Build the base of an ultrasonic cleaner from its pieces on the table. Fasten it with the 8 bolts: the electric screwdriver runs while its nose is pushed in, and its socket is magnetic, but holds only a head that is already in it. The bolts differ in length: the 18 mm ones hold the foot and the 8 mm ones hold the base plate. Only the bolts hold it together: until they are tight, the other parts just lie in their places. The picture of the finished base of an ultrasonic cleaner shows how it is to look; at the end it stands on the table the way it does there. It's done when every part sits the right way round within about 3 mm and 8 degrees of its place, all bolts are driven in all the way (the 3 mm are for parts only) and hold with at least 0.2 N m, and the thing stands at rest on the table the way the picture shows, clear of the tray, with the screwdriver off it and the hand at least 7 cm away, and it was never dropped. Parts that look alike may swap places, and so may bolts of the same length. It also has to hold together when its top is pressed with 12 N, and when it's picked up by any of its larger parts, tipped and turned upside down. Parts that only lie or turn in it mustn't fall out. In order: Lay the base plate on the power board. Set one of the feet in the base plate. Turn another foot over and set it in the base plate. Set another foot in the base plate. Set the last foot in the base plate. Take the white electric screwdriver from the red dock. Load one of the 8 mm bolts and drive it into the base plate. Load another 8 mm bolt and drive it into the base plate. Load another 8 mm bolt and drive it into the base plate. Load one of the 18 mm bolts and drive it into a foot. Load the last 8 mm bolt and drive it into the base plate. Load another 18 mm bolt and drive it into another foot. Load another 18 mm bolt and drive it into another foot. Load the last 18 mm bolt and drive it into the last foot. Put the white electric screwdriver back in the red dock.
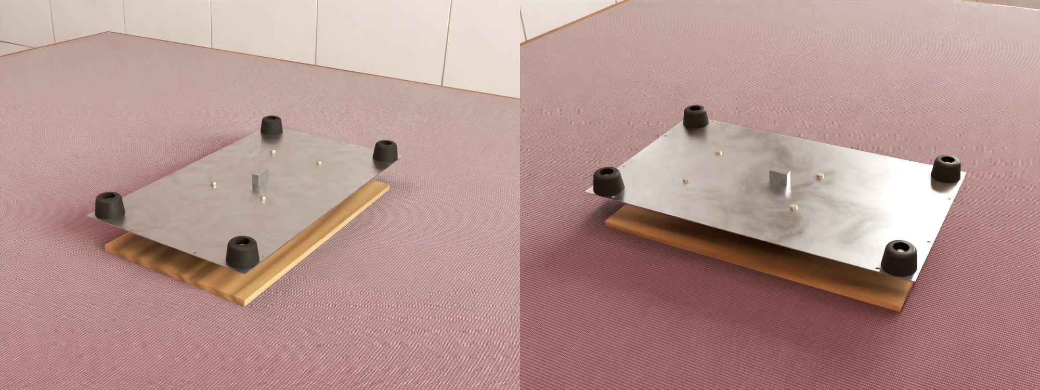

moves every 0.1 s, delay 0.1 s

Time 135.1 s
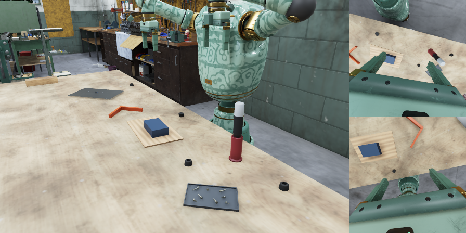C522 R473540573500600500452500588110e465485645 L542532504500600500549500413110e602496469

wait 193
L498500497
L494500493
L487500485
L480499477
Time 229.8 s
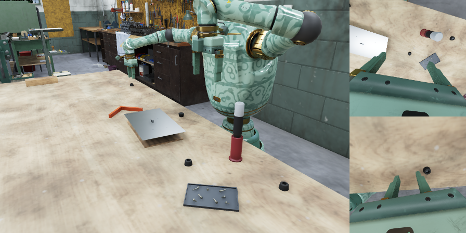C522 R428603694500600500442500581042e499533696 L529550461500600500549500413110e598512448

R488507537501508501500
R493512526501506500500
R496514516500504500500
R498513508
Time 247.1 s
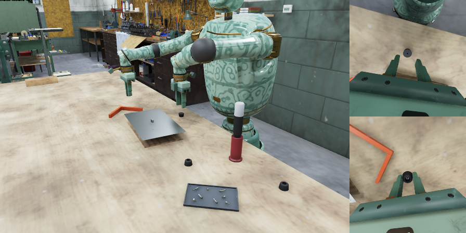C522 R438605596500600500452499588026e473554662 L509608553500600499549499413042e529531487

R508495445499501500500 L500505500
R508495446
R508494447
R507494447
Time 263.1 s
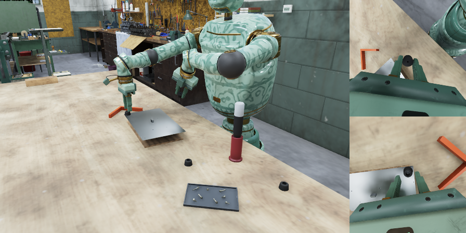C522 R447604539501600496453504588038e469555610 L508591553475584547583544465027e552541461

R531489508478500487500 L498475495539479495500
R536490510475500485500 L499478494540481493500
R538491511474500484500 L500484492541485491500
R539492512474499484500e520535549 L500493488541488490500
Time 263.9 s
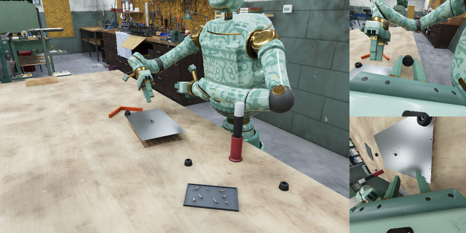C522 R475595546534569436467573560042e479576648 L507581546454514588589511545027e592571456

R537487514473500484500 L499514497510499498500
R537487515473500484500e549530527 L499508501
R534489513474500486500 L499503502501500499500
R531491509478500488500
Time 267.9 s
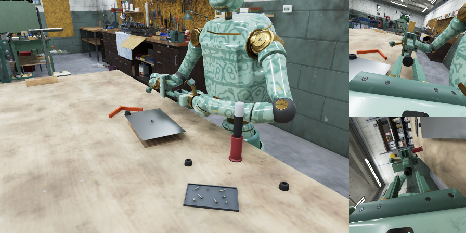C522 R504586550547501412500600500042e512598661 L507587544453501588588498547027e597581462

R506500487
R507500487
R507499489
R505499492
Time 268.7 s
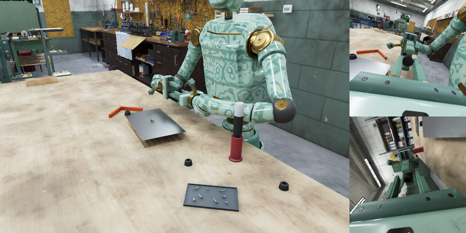C522 R507586542547500412500600500042e512601655 L507587544453501588588498547027e597581462

R501499500500500500479
hold
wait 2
R500500500500500500494
hold
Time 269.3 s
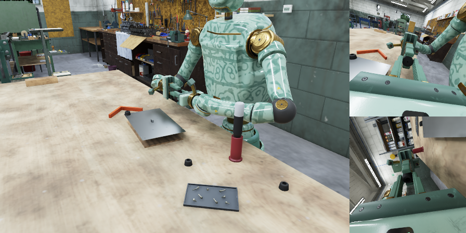C522 R507586542547501412500600500026e512601655 L507587544453501588588498547027e597581462

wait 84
L501500500500500500515
hold
hold
hold
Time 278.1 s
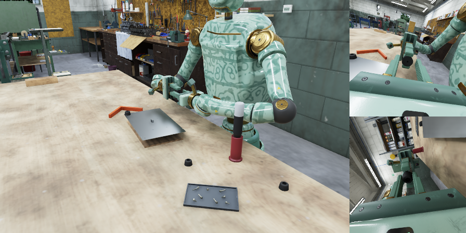C522 R507586542547501412500600500026e512601655 L507587544453501588588498547042e597581462

hold
R501499501 L502499496
R500499501 L506499491
R499499503 L510493487e515497498
R497500506500500501500 L511484486
R494501509500499507500 L508471491e509489492
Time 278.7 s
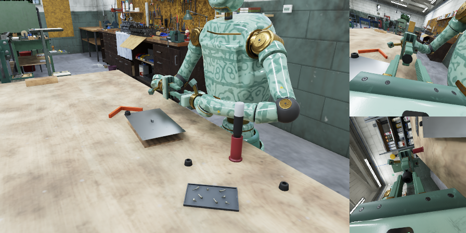C522 R507586543547501412500600500026e512600655 L509586541452501588588498548042e600580462

R491502510501498514500 L504460497
R490505508501497524500 L502458498497500501500
R490507506501495534500e483491500 L501461496493500503500
R488509504501491542500 L501472487482502506500
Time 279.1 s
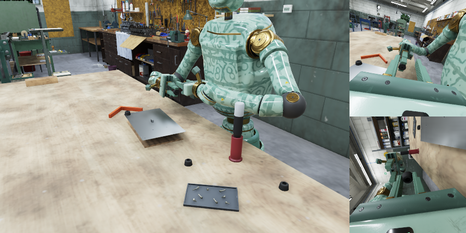C522 R504587546548511413480598501026e508598658 L511571538452503588588499548042e602573457

R486510503502488546500 L500485476470504509500
R486511502502484548500 L499493468462507511500
R487510503503480547500 L498497465460510511500
R487509503504477544500e471483481 L499497464460514509500
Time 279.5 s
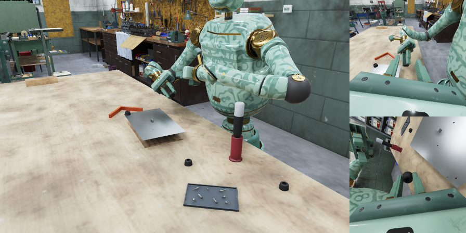C522 R499592548544544422425566494026e497592655 L511564529455530584589527538042e599556449

R486509504505474542500 L500497462460516508500
R486509504507470540500 L502497461461519506500
R485508505509467538500 L503498461462522504500
R485507505510464534500e476478471 L504499459465523502500
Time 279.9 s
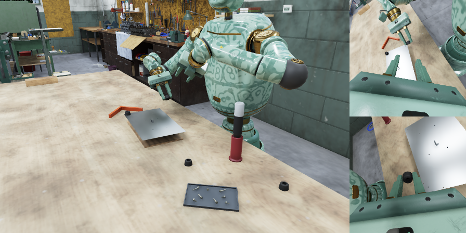C522 R493596549534574441408513464026e485584647 L511562513466568564587549495042e592544446

R485507505511463531500 L505500457470522500500
R486506505513461528500 L508503454477518499500
R486505506515459525500 L511507450483514498500
R487506505515462521500e488481471 L513510446486512497500
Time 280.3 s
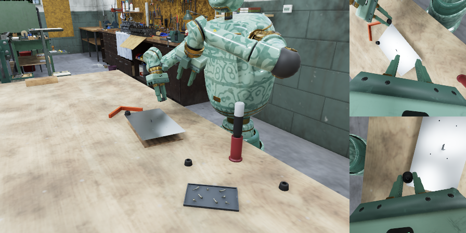C522 R487600552519594470442486420026e476575635 L512562494479590538577539450042e587536446

R488509504514467516500 L514511445488512497500
R491511503511475511500 L515510446489511497500
R495512503508483507500 L516510446489511496500
R498512502504491504500 L516511446488512496500
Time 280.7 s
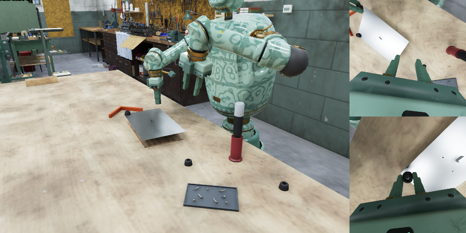C522 R481603554504600495489496401026e472569625 L517566471487596524569526432042e592535446

R499511501 L515512445488512496500
R500507500 L515512444489511495500
R501504500 L516511444490511495500
L521512450492510496500
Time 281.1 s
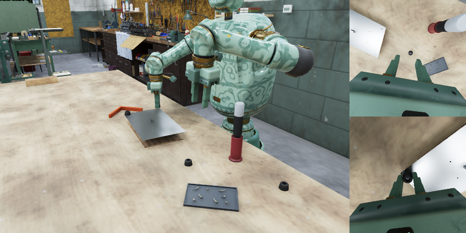C522 R481608554500600499497499400026e473571624 L523570448495599509558510419042e596535445

L528513457494507497500
L535514464
L540514468
L542515469
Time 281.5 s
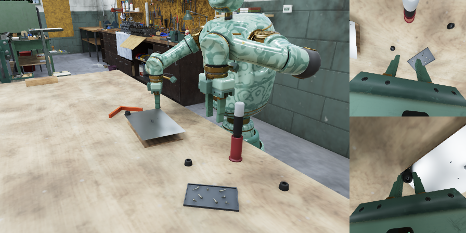C522 R481608554500600499497499400026e474571624 L534575428499600501549501413042e602537445

L542515469
L543515469
L543514468
L542515471
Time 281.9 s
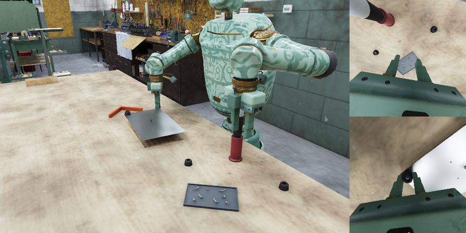C522 R481608554500600499497499400026e474571624 L551581415499600501549501413042e615537447

L540518477
L537522487
L533527496
L530529504
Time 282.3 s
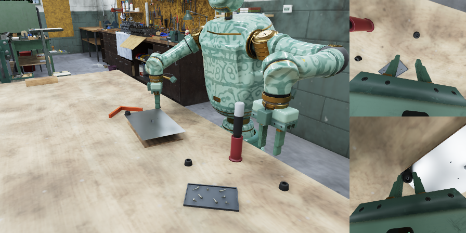C522 R481608554500600499497499400026e474571624 L568589405500600501549501413042e625535450

L529529507
L524529507
L517529504
L509524501
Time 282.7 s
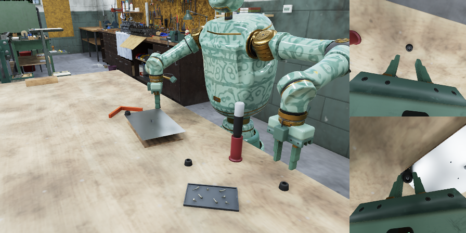C522 R481608554500600499497499400026e474571624 L580602406500600501549501413042e633532453

L504518500
L501510500
L500504500
hold
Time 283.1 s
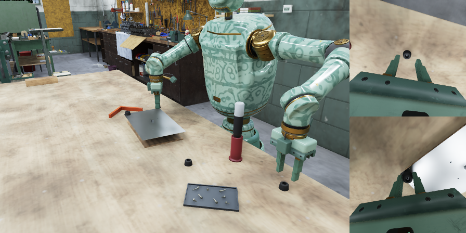C522 R481608554500600499497499400026e474571624 L582610407500600501549501413042e633532453

hold
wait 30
L500501501
R500501500 L500503501
R500502500 L500507501
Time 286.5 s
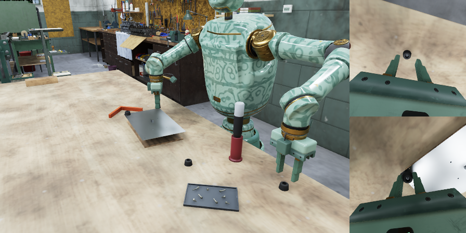C522 R481608554500600499497499400026e474571624 L582611407500600501549501413042e632533453

R500503500 L499512501
R500503500 L499514502
R500503501 L499515502
R500502501 L500514501
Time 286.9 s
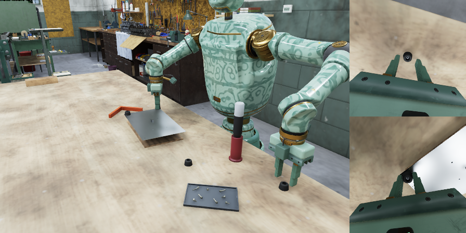C522 R481610554500600499497499400026e474572624 L582615407500600501549501413042e631534452

L500511500
R500501500 L500507500
L500504500
L500502500
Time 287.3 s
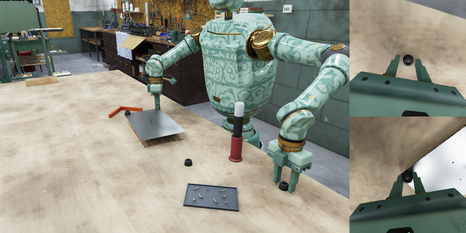C522 R481610554500600499497499400026e475573624 L582620407500600501549501413042e630536452

hold
hold
L501499501499500500480
hold
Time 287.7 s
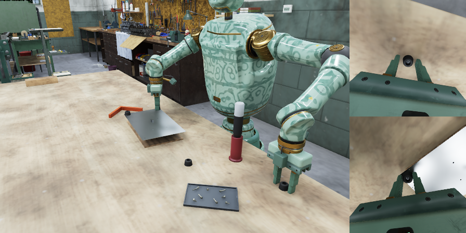C522 R481611554500600499497499400026e475573624 L581621407500600501549501413042e630536452

hold
L500500500
hold
L500500500500500500495
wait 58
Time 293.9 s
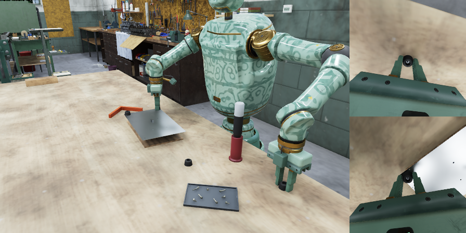C522 R481611554500600499497499400026e475573624 L582621407500600500549500413026e630536452

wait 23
R501499500501500500514 L500498500
R501499500501500500512 L500495500
R500500501500500500500 L499490500
R500500501 L494484501
L486479502
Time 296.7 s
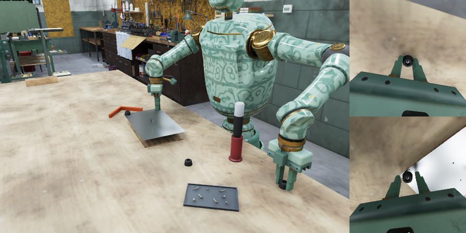C522 R481610554500600500497500400038e474573624 L581619407500600500549500413026e630535452

R501497500 L476476504
R500494500e499498499 L468476507
R500486501 L459478510
R500481501 L454481513
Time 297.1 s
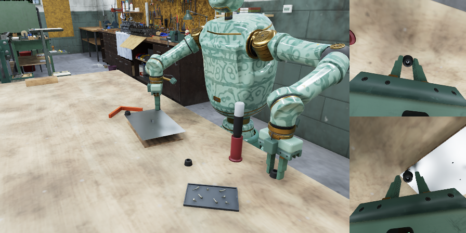C522 R481609554500600500497500400038e474572624 L572610409500600500549500413026e628536451

R500481501 L452483515
R500486500 L452484516
R500492500 L452486518
L452487520e464506494
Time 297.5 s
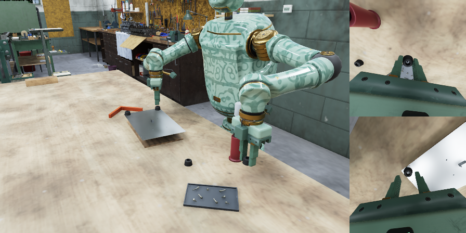C522 R481602554500600500497500400038e471566623 L553602415500600500549500413026e617541448

L452488521
L452489522
L452492525
L453493527500501500500
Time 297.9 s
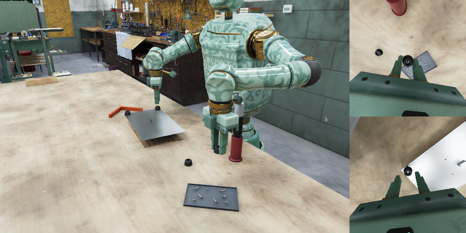C522 R481602554500600500497500400038e471566623 L532597424500600500549500413026e601544446

L454494528
L455496530
L456498531
L457500532
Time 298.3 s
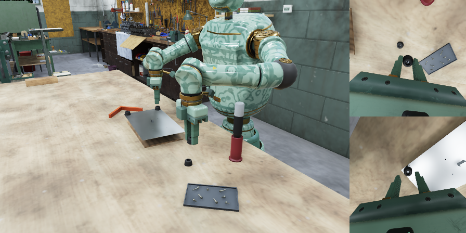C522 R481602554500600500497500400038e471566623 L513595435500600500549500413026e583545448

L459500533
L461502534
L461503535
L462505536
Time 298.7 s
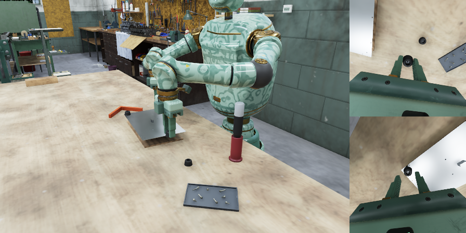C522 R481602554500600500497500400038e471566623 L495596449501600500549500413026e567546453

L464507537499500501500
L468509537
L472512534
L478516528
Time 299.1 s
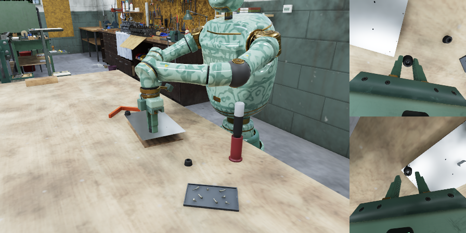C522 R481602554500600500497500400038e471566623 L480599465500600499549499413026e552547463

L485518520
L492518512
L497514506
L500509503
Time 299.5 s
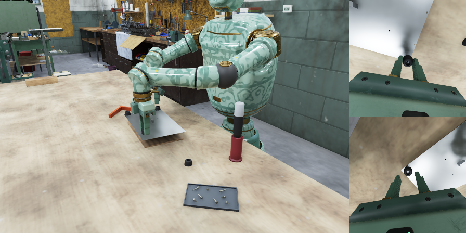C522 R481602554500600500497500400038e471566623 L473606474500600499549499413026e545550470

L500504501
L500501500
hold
hold
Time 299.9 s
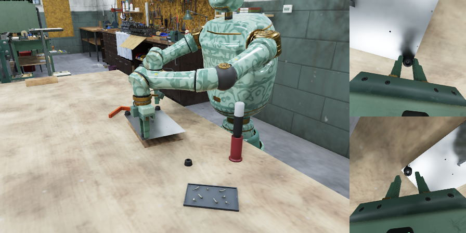C522 R481602554500600500497500400038e471566623 L473609475500600499549499413026e545552470

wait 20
L501500500
L500501501
L500501501
L500502501
L500502500
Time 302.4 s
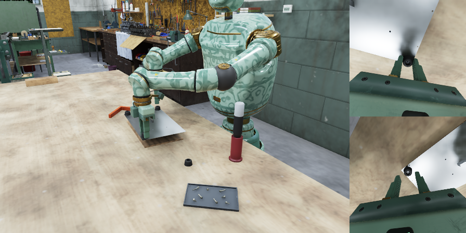C522 R481602554500600500497500400038e471566623 L473609475500600499549499413026e545552471

hold
L501500501
L501500501
hold
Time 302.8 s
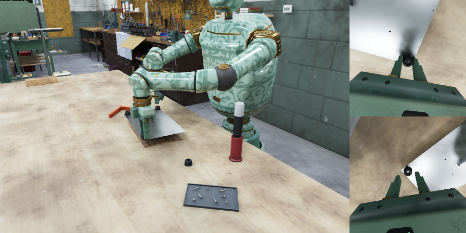C522 R481602554500600500497500400038e471566623 L473610475500600499549499413026e545552471

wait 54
L501500500500500500515
R501497500 L501500500500500500512
R501494500
R500491500
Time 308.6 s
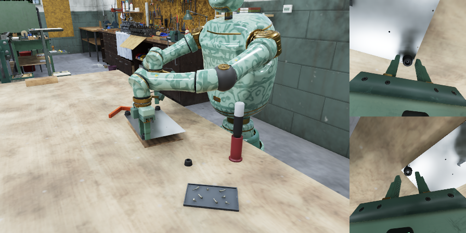C522 R481602554501600500497500400038e471565623 L473610475500600499549499413038e545553471

R500490500 L500499501
R501491500 L500497501
R501493500 L500495500
R501496500 L501490500
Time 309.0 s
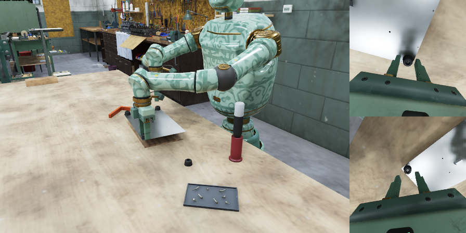C522 R481598554500600500497500400038e470562623 L473610475500600499549499413038e545552471

L501483500
L501477500
L501474500
L501477500
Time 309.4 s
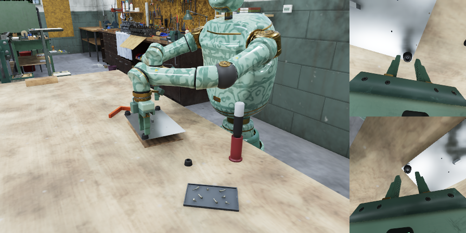C522 R481597554500600500497500400038e469561622 L473604475500600499549499413038e545549469

L501483500
L501491500
hold
hold
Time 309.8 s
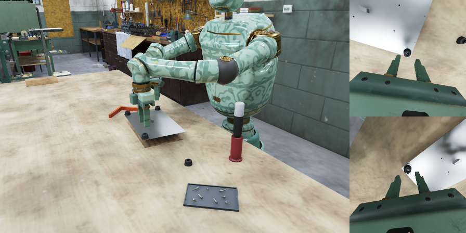C522 R481597554500600500497500400038e469561622 L473597475500600499549499413038e545546468

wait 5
B500502500
L500499501 B500508500
B500518500
B500527500
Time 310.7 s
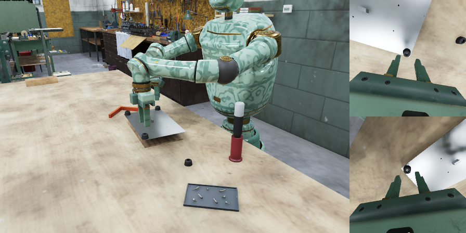C522 R481597553501600500497500400038e470561621 L473597474500600499549499413038e546546467

B500536500
B500543500
B500550500
B500557500
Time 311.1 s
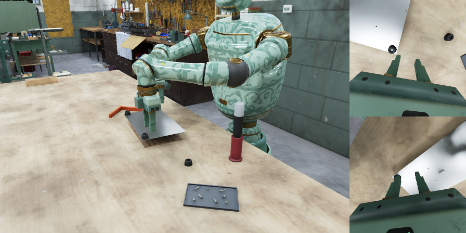C522 R488597540501600500497500400038e477561609 L480597461500600499549499413038e552546455

B500561500
B500564500
B500566500
B500567499
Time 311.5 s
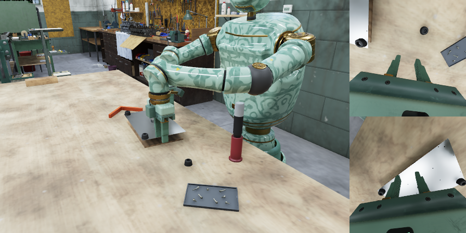C522 R500597518500600500497500400038e488561587 L492597439500600499549499413038e564546433

B500565500
B500562500
B500558500
B500553500
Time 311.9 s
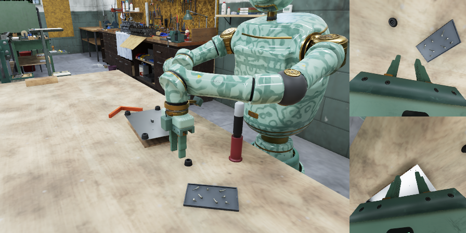C522 R513597494500600500497500400038e501561563 L505597415500600499549500413038e577546409

B500547500
B500539500
B500530500
B500521500
